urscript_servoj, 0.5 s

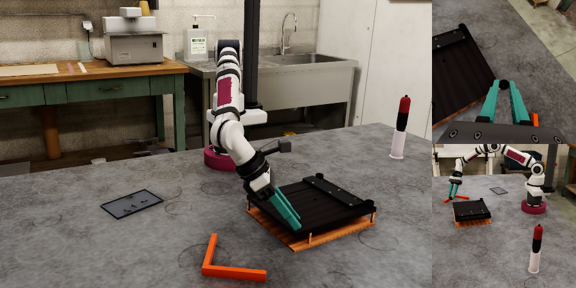R joints 25 61 63 25 71 51, 552 -91 88, 31 53 -79, 86 -50 0, 21. Camera 1182 -538 537, -87 36 -34, 38 92 0
servoj([0.4316, 1.0573, 1.1082, 0.4344, 1.2432, 0.8947])
rq_move(187)

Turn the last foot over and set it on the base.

servoj([0.4220, 1.0132, 1.2377, 0.5006, 1.1635, 0.8555])
rq_move(222)
